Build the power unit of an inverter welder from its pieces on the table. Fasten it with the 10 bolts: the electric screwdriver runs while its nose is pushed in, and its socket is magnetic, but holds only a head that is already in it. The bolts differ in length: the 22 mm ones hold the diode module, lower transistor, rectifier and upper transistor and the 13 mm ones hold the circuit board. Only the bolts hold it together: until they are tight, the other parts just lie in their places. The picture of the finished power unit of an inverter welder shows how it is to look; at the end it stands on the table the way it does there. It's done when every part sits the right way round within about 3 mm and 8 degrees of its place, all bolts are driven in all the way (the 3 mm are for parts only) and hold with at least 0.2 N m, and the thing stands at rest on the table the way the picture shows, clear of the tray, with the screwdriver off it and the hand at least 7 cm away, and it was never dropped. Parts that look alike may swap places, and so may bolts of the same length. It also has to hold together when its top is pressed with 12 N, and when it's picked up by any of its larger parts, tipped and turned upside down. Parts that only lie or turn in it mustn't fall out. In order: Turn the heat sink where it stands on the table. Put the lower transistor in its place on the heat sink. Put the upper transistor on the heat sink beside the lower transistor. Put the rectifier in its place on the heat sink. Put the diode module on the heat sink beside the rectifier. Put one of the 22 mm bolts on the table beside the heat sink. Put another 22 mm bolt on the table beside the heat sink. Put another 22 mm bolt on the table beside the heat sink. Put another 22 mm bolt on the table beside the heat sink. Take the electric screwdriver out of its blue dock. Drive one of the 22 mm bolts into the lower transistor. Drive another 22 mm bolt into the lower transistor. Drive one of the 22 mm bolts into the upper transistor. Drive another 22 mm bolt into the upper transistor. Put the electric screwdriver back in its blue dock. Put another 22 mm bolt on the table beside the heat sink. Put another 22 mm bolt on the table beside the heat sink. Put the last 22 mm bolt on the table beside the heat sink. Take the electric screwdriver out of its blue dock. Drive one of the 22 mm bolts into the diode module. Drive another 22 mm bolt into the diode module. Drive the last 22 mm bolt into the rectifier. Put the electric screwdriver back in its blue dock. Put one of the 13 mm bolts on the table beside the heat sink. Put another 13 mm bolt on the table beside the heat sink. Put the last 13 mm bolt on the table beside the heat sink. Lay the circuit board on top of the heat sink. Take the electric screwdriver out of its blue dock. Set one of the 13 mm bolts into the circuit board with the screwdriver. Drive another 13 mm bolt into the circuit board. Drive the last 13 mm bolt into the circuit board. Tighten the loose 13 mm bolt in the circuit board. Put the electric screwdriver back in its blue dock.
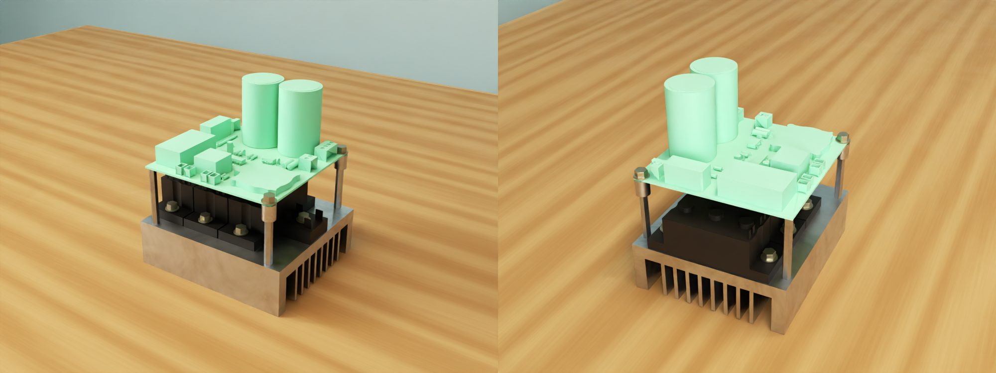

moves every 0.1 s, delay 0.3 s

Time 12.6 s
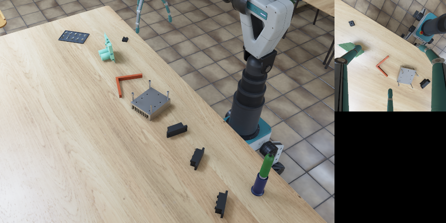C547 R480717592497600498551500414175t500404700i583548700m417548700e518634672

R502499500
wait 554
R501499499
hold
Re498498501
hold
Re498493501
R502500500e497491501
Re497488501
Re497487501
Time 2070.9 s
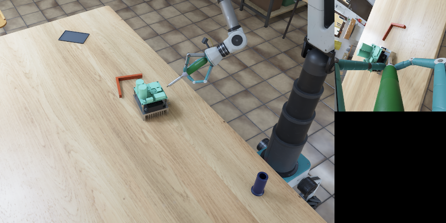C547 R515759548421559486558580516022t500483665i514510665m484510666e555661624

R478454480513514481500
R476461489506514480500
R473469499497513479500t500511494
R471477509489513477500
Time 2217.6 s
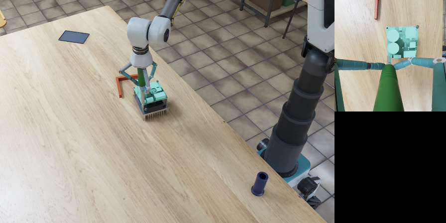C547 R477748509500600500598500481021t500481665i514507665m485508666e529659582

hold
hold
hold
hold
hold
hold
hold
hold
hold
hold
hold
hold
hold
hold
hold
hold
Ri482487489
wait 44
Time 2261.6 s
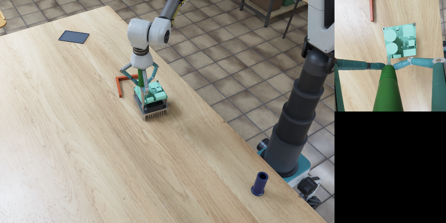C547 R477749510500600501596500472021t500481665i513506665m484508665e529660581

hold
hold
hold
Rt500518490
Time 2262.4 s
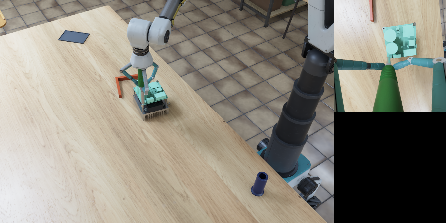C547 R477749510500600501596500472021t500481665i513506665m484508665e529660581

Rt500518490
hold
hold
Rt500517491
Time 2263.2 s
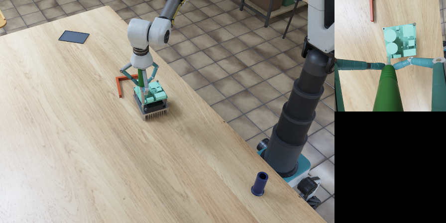C547 R477749510500600501596501472021t500481665i513506665m484507665e529660581

hold
Rm516485489
hold
Rt500517491
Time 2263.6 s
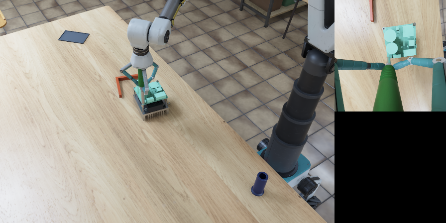C547 R477749510500600501596500472021t500481665i513506665m484507665e529660581

hold
hold
Rt500518490
hold
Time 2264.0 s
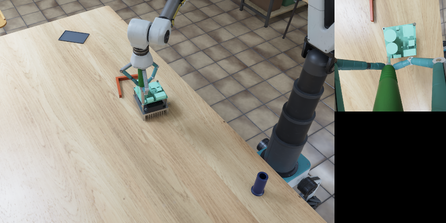C547 R477749510500600501596501472021t500481665i513506665m484507665e529660581

hold
hold
hold
hold
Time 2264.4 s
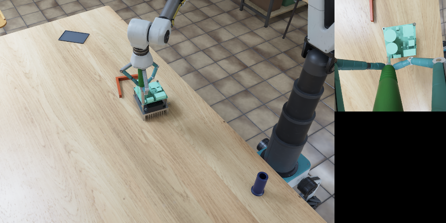C547 R477749510500600501596500472021t500481665i513506665m484507665e529660581

hold
hold
hold
R501503500m517485489
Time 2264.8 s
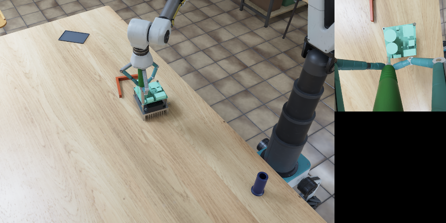C547 R477749510500600501596501472021t500481665i513506665m484507666e529660581

hold
R501503500500501499500
hold
R501503501500501500500
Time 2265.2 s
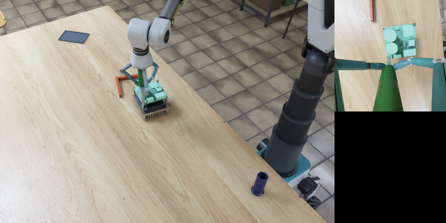C547 R477749510500600501596500472021t500481665i513506665m484507666e529660581

Rt500517491
hold
R502503500500501500500
R502504500i484489486
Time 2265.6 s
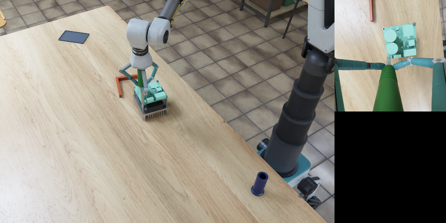C547 R477749510500600501596500471021t500481665i513506665m484507666e529660581

hold
hold
R502504500500501500500
hold
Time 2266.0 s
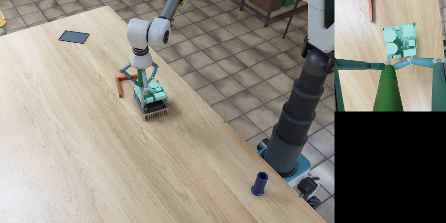C547 R477749510500600501595500470021t500481665i513506665m484507666e529660581

hold
Rt500518490
R502504500500501500500
Rt500517491
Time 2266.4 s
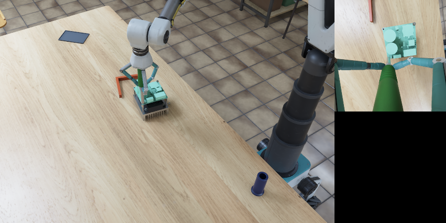C547 R477749510500600501595501469021t500481665i513506665m484507666e529660581

hold
R502505500500501499500
Rt500518490
R503505500
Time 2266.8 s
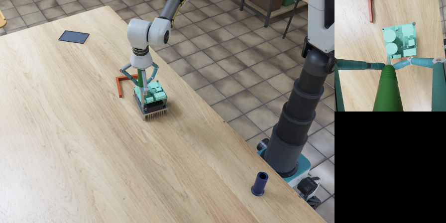C547 R477749510499600501595501468021t500481665i513506665m484507666e529660581

R503505499500501500500t500517491
hold
R504506500
hold
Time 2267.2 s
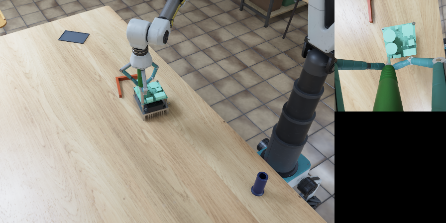C547 R477749510500600501595500468021t500481665i513506665m484507666e529660581

R503506500500501499500i484490486
R503506500
hold
R504507500t500518490
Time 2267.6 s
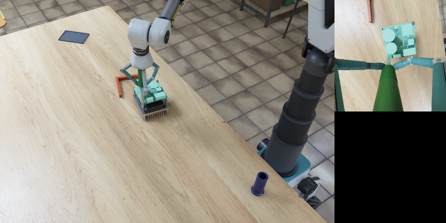C547 R477749510499600501594501467021t500481665i513506665m484507666e529660581

R504507500500501500500
hold
R501498500500500500500t500517490i481491489m521490487
R502498500i481491488
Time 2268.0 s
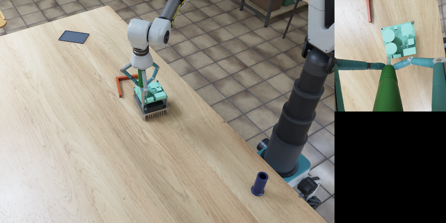C547 R477749510500600500594500466021t500481665i513506664m484507666e529660581

R502499500
hold
Rm520487486
Ri481490487
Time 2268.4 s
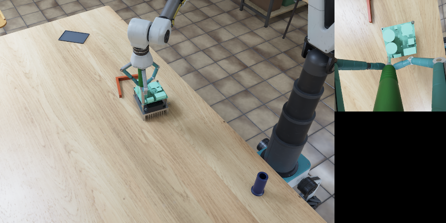C547 R477749510499600500594501466021t500481665i514506665m485508666e529660582

hold
hold
hold
hold
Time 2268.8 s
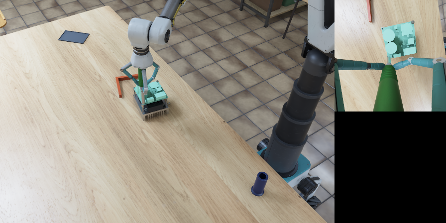C547 R477749509499600500594501466021t500481665i513507665m485508666e529660582

hold
Rm520487486
hold
hold
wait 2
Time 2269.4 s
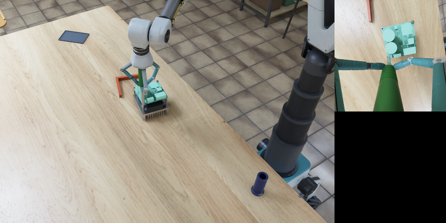C547 R477749509499600500594501466021t500481665i513507665m485508666e529660582

hold
hold
Rm519487486
hold
hold
Ri482489486
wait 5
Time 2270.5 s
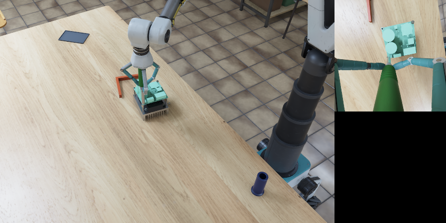C547 R477749509499600500594501466021t500481665i513506665m485508666e529660582

Rm519486486
hold
hold
hold
hold
hold
hold
Rm519486487
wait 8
Rm518485487
hold
hold
hold
hold
hold
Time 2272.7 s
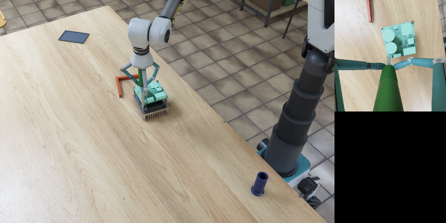C547 R477749509499600500594501466021t500481665i513507665m484508666e529660582

hold
hold
Ri482488486
hold
hold
hold
hold
hold
hold
hold
hold
hold
hold
Ri482488485
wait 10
Ri483488485
hold
hold
hold
Rm518485487
hold
hold
hold
hold
hold
Rt500517491
Rm517485488
hold
Rt500517490
hold
hold
hold
hold
hold
hold
hold
hold
R502501501501501499500
R502500501
R502499502502501500500t500517491
R502498502t500518490
